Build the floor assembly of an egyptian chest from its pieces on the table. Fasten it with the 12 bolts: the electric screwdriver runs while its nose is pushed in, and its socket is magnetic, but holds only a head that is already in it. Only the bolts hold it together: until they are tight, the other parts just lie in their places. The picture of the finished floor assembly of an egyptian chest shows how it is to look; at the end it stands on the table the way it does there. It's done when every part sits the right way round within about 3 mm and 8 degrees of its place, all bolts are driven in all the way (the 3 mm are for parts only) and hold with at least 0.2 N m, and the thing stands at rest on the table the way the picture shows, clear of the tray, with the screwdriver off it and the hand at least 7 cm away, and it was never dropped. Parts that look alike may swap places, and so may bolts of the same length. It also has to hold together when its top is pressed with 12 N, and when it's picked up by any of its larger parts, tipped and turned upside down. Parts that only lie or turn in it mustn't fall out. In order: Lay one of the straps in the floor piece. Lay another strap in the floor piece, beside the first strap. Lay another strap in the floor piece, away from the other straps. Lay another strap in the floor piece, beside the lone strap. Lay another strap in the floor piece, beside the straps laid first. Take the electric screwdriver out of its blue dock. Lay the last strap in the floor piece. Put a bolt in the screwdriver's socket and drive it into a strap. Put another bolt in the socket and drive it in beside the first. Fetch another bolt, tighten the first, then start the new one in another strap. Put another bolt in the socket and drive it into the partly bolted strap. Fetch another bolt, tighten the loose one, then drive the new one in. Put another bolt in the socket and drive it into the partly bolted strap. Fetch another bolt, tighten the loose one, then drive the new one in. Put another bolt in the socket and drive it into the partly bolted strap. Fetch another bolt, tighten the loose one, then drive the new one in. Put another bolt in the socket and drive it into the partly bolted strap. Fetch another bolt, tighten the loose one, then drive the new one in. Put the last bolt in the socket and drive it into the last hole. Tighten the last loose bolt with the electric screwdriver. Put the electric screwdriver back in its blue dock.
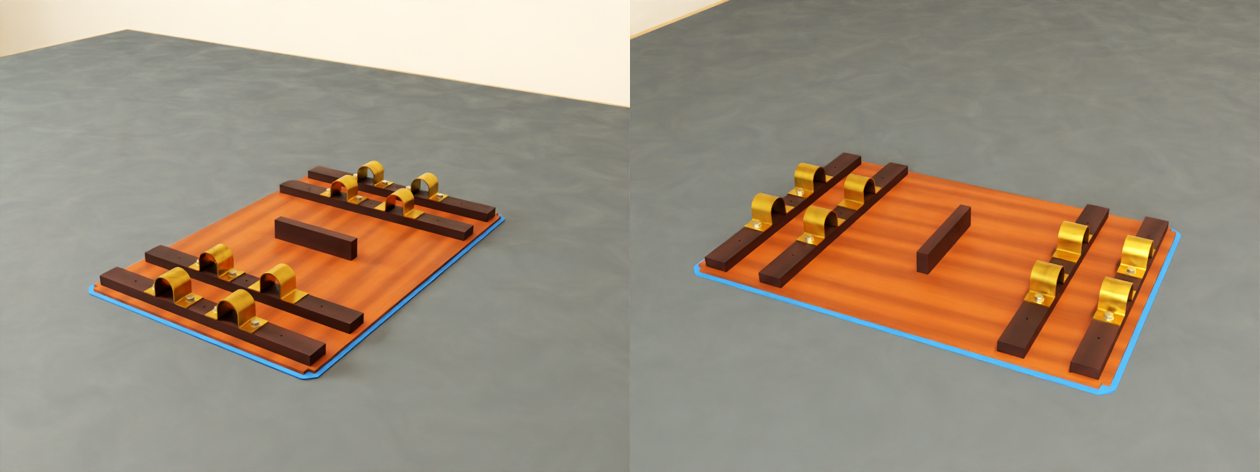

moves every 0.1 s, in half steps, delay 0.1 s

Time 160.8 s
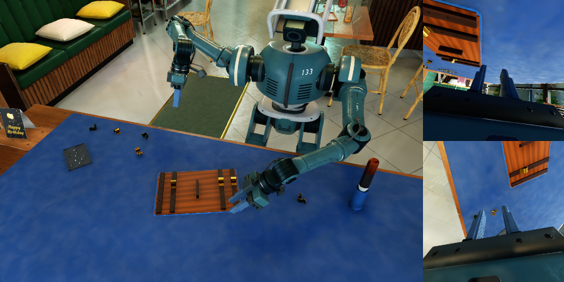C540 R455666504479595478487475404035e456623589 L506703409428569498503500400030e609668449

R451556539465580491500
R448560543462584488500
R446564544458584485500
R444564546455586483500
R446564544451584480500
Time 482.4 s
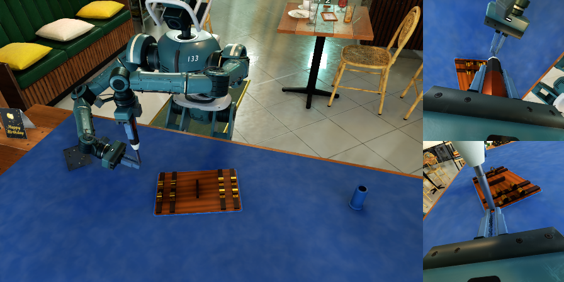C540 R420709464591534478477501403007e349680547 L422670463500600499512501599030e496627474

R470504508506502501500 L524498474
R456506514518508502500 L533502458
R447508522536514505500 L541508439500498498500
R441508529553522509500 L546514426
R436508534567530512500 L547518420500498500500
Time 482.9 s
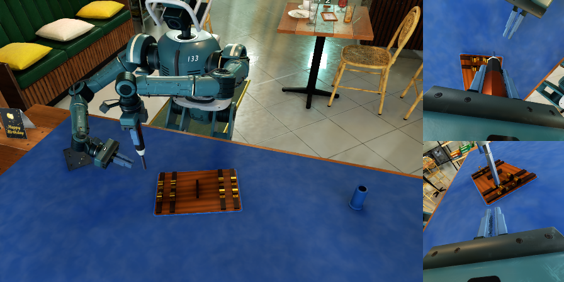C540 R410710467589540479471515406007e345677551 L429671454500600499511501599030e501628473

R431508539575538513500 L547520422
R430508541576546516500 L543520429500498500500
R432508541574550515500 L532522443
R431508539571554514500 L523526460
R431506539568556516500 L513528478
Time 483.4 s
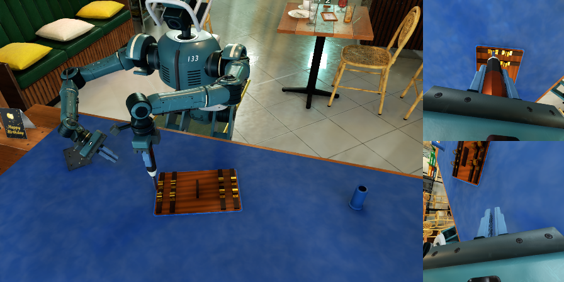C540 R392711478575564482437561452007e337663560 L441678434500600500510500600030e506633471

R431506539563560519500 L504526493
R431506539559564520500e490460529 L500520500
R430508541555568519500 L500512502
R430506541553572521500 L500506500
R429506538549574522500
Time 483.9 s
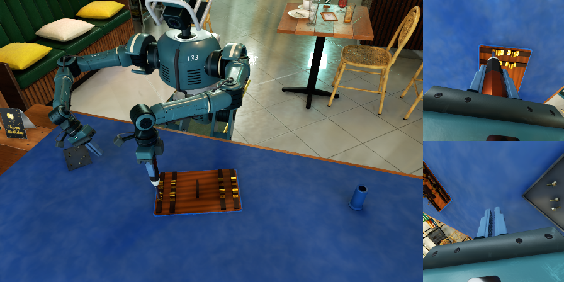C540 R372713490550586489423550540007e334652570 L443685431500600500510500600030e507636470

R427506538542576523500
R429506538538578524500
R431506539534578525500
R431506537527578526500
R438508532521572525500
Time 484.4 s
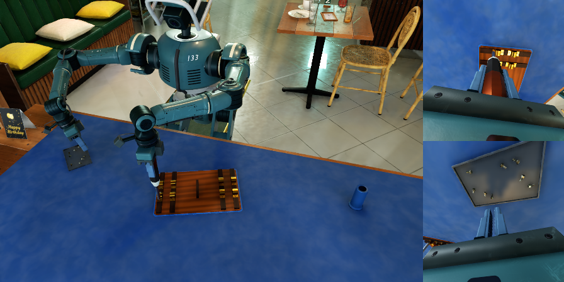C540 R354714499526597495463515592007e333649575 L443685431500600500510500600030e507636470

R452512527514556519500
R466516517509538514500
R482520511504520509500
R493520505501508504500
R498514502
